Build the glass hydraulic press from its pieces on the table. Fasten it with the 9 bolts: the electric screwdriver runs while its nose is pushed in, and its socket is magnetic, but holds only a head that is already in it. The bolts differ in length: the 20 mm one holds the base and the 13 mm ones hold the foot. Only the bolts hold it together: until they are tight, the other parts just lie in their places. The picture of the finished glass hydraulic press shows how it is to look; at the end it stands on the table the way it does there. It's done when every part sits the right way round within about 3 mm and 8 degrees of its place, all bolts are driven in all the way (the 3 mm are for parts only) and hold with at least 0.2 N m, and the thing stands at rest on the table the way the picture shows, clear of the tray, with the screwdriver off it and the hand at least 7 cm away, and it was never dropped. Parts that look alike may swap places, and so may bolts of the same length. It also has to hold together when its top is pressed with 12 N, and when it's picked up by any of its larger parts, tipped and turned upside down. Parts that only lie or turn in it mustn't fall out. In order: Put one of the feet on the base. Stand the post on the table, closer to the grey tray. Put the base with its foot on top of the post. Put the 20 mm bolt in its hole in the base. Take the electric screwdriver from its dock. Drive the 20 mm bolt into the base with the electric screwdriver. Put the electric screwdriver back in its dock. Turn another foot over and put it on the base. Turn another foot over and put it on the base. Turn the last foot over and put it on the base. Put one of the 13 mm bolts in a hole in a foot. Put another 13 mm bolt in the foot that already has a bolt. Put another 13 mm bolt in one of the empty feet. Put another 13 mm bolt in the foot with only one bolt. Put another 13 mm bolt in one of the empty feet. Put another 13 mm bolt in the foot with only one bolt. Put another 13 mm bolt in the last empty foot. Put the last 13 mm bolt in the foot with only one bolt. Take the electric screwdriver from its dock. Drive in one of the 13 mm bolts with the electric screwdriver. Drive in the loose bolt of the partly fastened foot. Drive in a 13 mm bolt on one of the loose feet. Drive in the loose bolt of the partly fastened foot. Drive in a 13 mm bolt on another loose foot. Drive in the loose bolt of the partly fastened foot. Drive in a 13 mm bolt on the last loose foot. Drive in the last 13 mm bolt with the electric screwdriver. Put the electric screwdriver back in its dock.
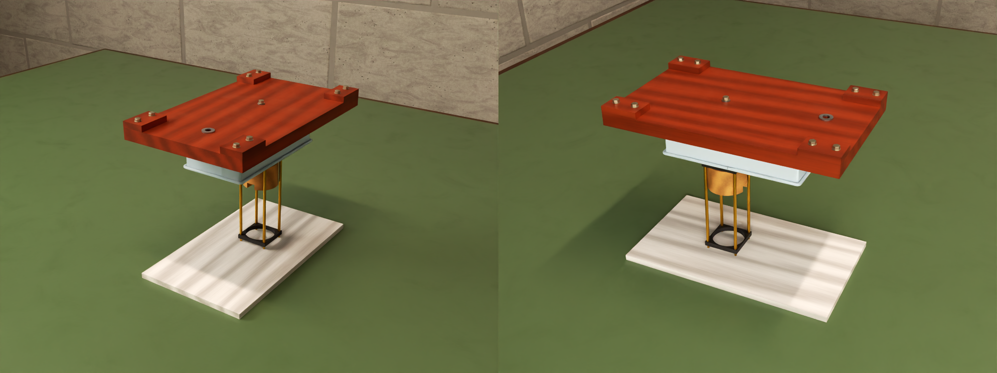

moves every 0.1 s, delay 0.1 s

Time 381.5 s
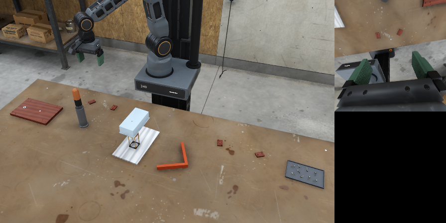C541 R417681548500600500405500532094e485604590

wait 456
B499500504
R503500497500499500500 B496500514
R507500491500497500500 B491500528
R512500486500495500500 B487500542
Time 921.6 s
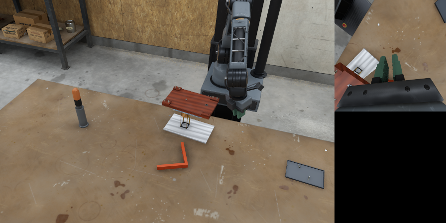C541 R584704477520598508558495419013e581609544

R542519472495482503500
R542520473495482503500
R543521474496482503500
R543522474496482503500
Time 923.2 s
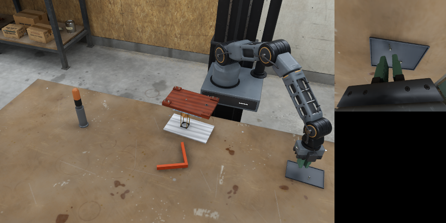C541 R646739440499600495600500495013e615648509

R499511500
R500507500
R500503500
hold
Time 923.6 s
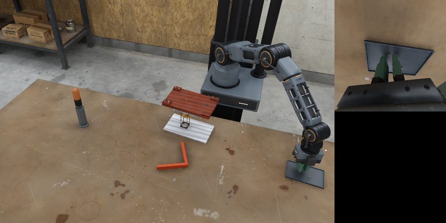C541 R647744440499600494600500495013e615650508

hold
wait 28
R500503500
R500505500
R499506501
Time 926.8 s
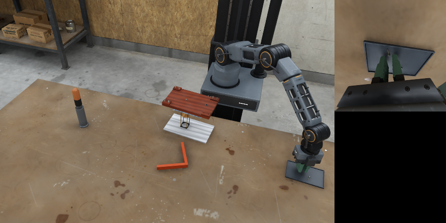C541 R647745440499600494600500495013e615651508

R499504501500499500500
R500502500
hold
R500500500
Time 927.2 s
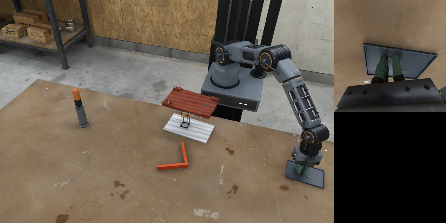C541 R646747440499600494600500496013e616652508

R500500500500500500487
hold
hold
hold
hold
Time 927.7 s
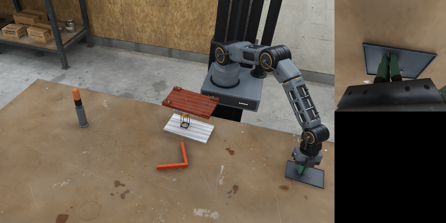C541 R647747440499600494600500496006e616652508

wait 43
R500499500
R500497500
R500493500
R500490500
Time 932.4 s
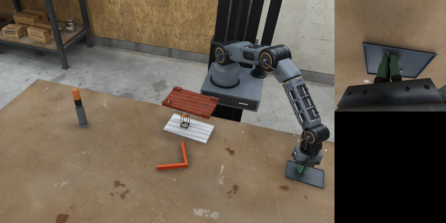C541 R647746440499600494600500496006e616652508

R497488501499501501500
R492486502498503503500
R487483502496504505500
R483481503494506506500
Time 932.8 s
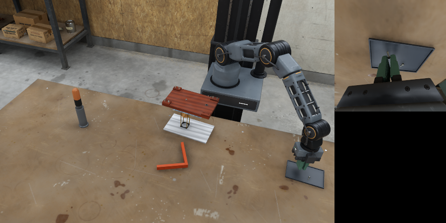C541 R644740441497600492600503494006e615648509

R479480505493507507500
R476479506492508508500
R473479507491508509500
R470478508490509509500
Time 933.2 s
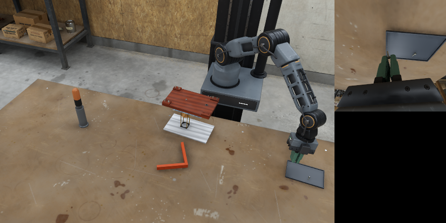C541 R635732443485597482598512482006e612638515

R468478509489509510500
R466477510489510510500
R464477511489510510500
R462476512488510510500
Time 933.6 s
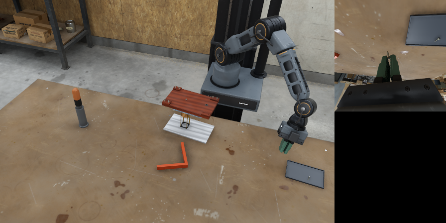C541 R621722447469590470592521467006e608627522

R461476512488510510500
R461477513487510510500
R461478514487510510500
R460478516487510510500
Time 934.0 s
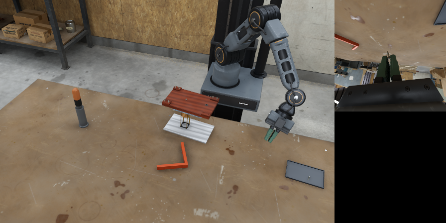C541 R607714452454580461584525452006e603619530

R459478516486510510500
R459479517486510510500
R460481518486509510500
R460481519485509510500
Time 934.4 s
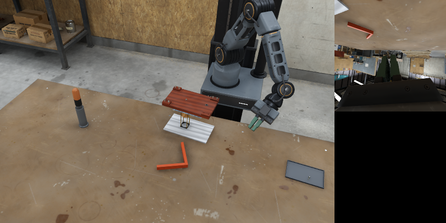C541 R588703460437562454571524434006e598613538

R461481519485509509500
R462482518486509509500
R463484518486509509500
R464485518486508509500
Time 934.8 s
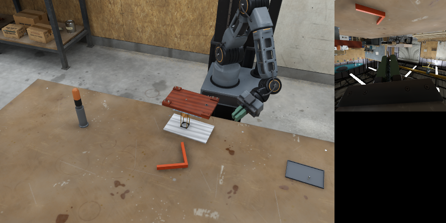C541 R572696468424542451560517421006e594610543

R467486518487507509500
R469488517487507508500
R472492516488506507500
R475495514490506506500
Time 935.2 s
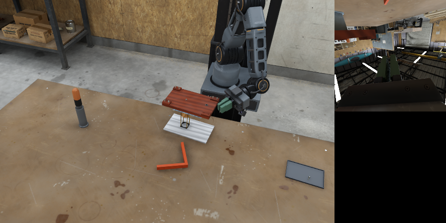C541 R558690475415523453550507413006e591609545

R479498512492505505500
R483501510493504505500
R489506507495502503500
R495511503498501501500
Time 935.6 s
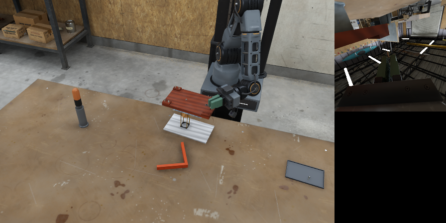C541 R549690480411511456544500410006e589610543

R499512501
R500510500
R500506500
hold
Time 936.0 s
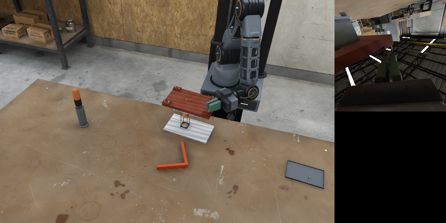C541 R549694480410511457543499410006e589612538

hold
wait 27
R501502500
R501504499
R501506499
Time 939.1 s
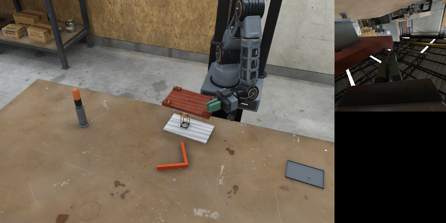C541 R549695480410511457543499410006e589612537

R500505500
R500503500
hold
hold
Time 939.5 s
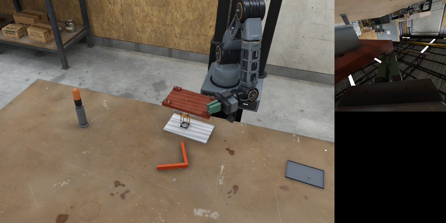C541 R549697480410511457543499410006e589613535

hold
hold
hold
hold
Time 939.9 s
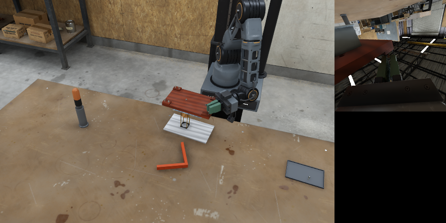C541 R549697480410510457543499410006e589613535

hold
hold
hold
hold
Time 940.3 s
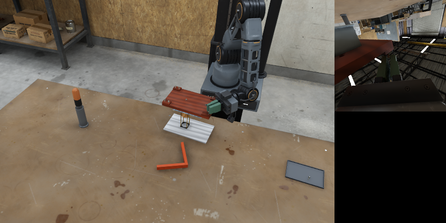C541 R549697480410510457543499410006e589613535

hold
hold
hold
hold
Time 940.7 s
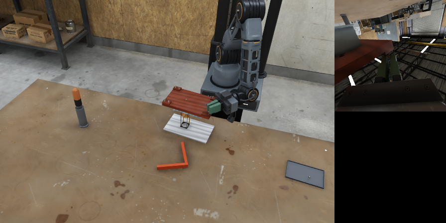C541 R549697480410510457543499410006e589613535

hold
hold
hold
hold
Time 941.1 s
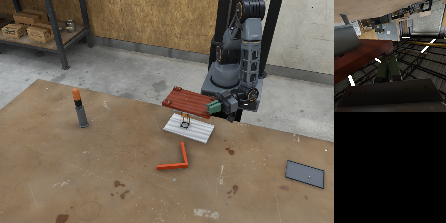C541 R549697480410510457543499410006e589613535

hold
hold
hold
hold
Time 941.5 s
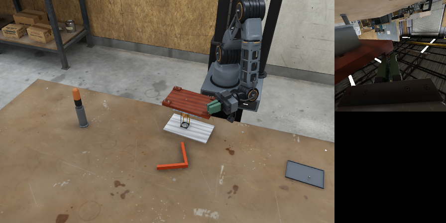C541 R549697480410510457543499410006e589613535

hold
hold
hold
hold
hold
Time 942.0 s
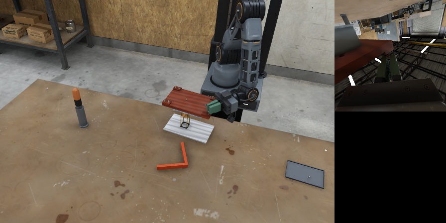C541 R549697480410510457543499410006e589613535

hold
hold
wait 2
R500501501
hold
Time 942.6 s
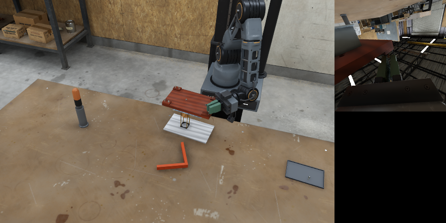C541 R549697480410510457543499410006e589613535

hold
hold
hold
hold
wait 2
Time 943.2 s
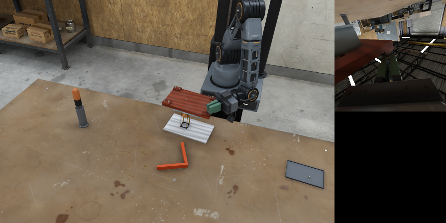C541 R549697480410510457543499410006e589613535

hold
hold
hold
hold
hold
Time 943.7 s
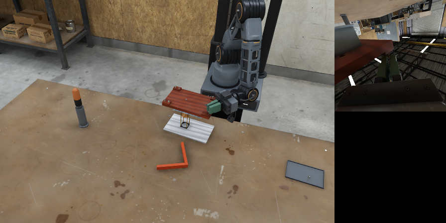C541 R549697480410510457543499410006e589613535

hold
hold
hold
hold
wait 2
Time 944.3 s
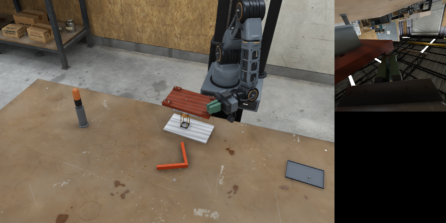C541 R549697480410510457543499410006e589613535

hold
hold
hold
hold
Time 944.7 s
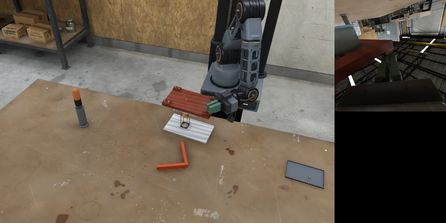C541 R549697480410510457543499410006e589613535

hold
hold
hold
hold
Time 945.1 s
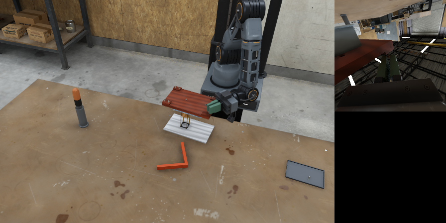C541 R549697480410510457543499410006e589613535

hold
hold
hold
hold
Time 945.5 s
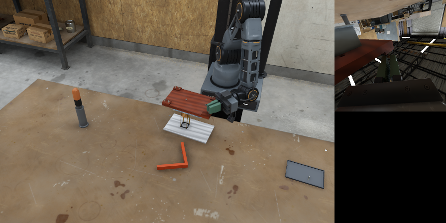C541 R549697480410510457543499410006e589613535

hold
hold
hold
hold
hold
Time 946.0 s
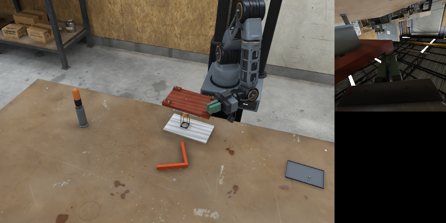C541 R549697480410510457543499410006e589613535

hold
hold
hold
hold
